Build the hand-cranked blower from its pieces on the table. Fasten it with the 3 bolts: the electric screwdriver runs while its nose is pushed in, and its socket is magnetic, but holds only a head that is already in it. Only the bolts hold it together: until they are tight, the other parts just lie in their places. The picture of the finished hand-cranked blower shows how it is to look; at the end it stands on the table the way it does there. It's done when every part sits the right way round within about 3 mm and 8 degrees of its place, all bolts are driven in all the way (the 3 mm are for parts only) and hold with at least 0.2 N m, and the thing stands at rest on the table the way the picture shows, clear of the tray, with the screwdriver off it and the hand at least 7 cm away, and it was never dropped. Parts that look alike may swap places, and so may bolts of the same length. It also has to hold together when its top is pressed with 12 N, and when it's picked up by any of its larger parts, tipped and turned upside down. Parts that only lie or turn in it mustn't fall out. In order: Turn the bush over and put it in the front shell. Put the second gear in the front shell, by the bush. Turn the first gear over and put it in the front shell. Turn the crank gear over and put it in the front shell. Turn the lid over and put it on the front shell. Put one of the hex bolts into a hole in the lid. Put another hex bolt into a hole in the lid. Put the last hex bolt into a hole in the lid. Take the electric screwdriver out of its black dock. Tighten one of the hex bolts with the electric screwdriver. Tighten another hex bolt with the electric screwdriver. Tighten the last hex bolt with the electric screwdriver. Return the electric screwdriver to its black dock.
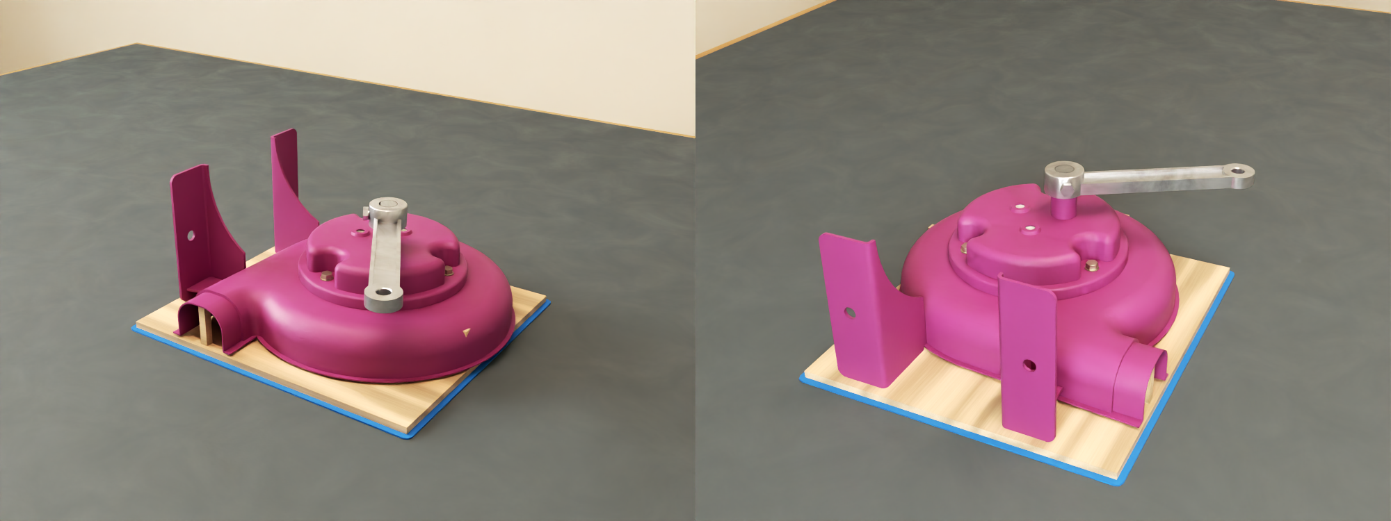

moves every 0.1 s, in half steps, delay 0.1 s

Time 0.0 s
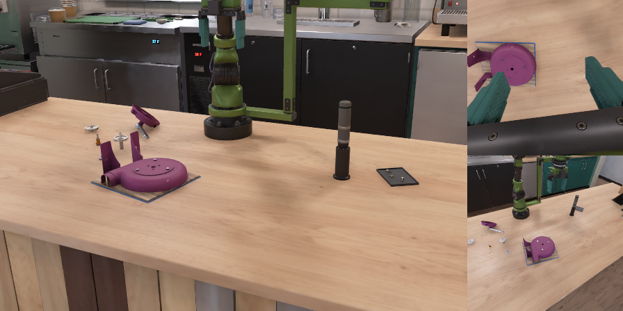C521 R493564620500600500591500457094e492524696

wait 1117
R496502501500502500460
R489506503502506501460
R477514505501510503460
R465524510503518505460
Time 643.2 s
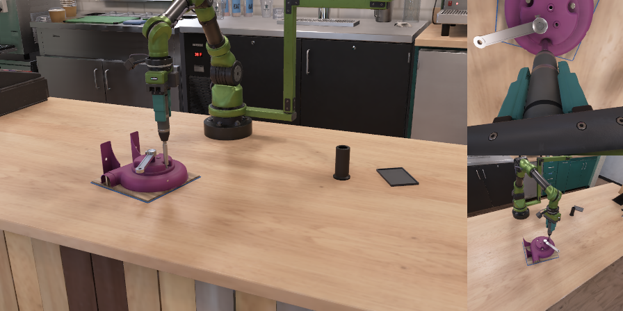C521 R453607600500600499518501598033e475534674

hold
R501510503
hold
R501512503
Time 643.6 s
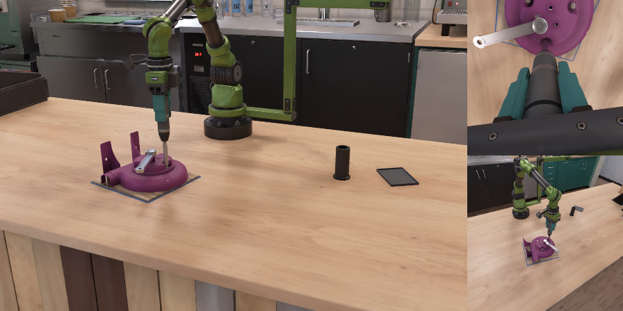C521 R453607601500600499518501598033e475534674

hold
hold
hold
hold
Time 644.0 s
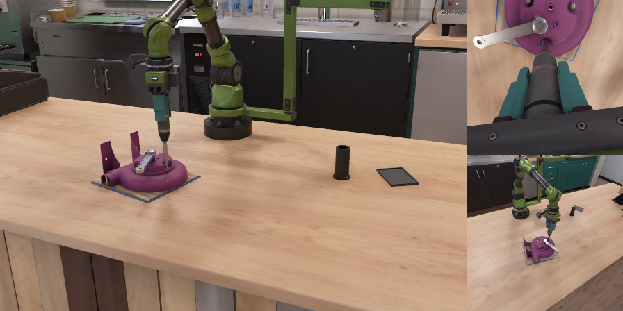C521 R453607601500600499518501598033e475534674

hold
hold
hold
hold
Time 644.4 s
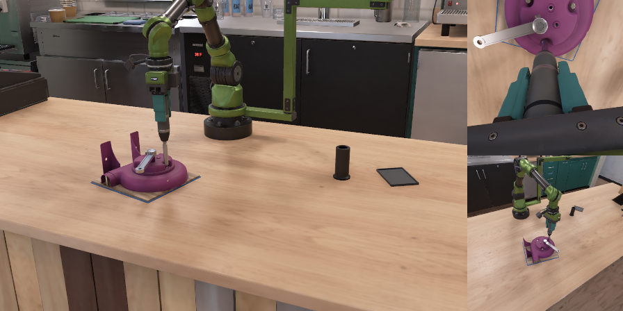C521 R453607601500600499518501598033e475534674

hold
hold
hold
R501514503
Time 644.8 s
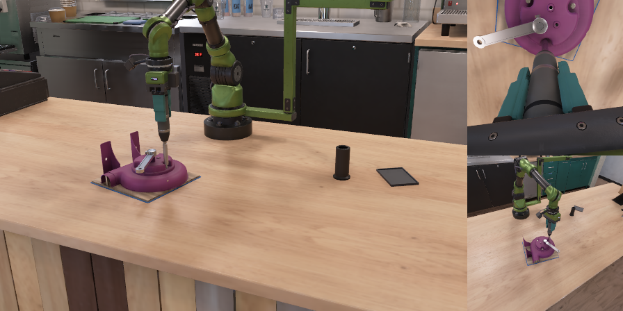C521 R453607601500600499518501598033e475534674

hold
R501512503
hold
hold
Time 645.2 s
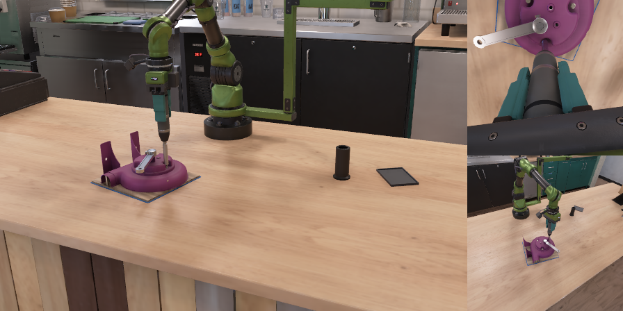C521 R453607601500600499518501598033e475534674

hold
hold
hold
R501506503
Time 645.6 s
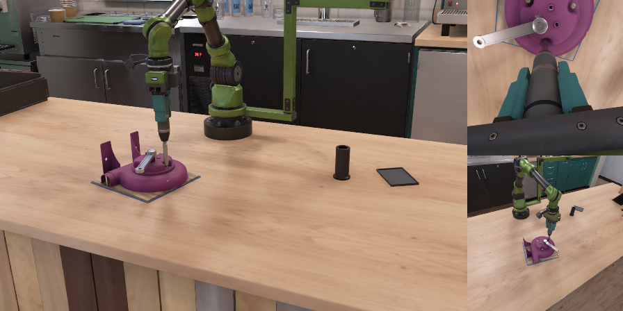C521 R453607601500600499518501598033e475534674

R501500503
R501496503
R502494501
R504492501
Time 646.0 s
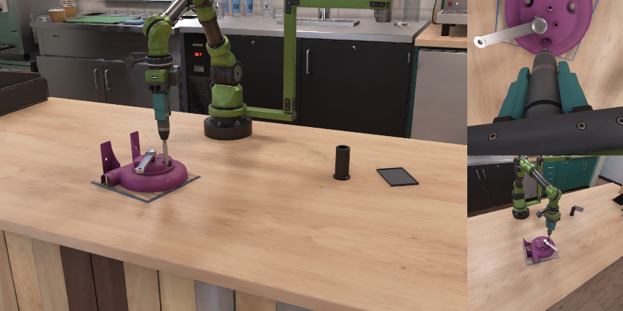C521 R453606601500600500519500598033e475534674

R504488501
R504486501
R504488501
R504492501
